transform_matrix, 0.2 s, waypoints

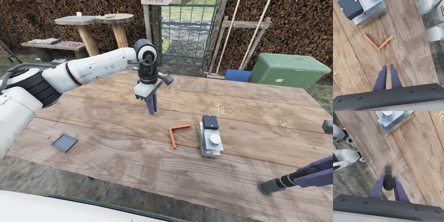R 302 -392 189, 0 0 -100, 77 -64 0, 33. L 496 132 198, 1 0 -100, -96 27 -1, 14. Base. Head 9 47. Camera 149 12 586, 67 11 -73, 16 -99 0
right matrix: 0.641 0.768 0.005 0.302 0.768 -0.641 0.003 -0.392 0.005 0.002 -1.000 0.189; gripper: 0.033
left matrix: -0.270 -0.963 0.007 0.496 -0.963 0.270 0.003 0.132 -0.005 -0.006 -1.000 0.198; gripper: 0.014
base: 0.000 0.000 0.000
head: 0.157 0.822

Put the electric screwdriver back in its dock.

right matrix: 0.641 0.768 0.005 0.302 0.768 -0.641 0.003 -0.392 0.006 0.002 -1.000 0.183; gripper: 0.000
left matrix: -0.272 -0.962 0.002 0.496 -0.962 0.272 -0.002 0.133 0.001 -0.003 -1.000 0.198
base: 0.000 0.000 -0.001
head: 0.145 0.820
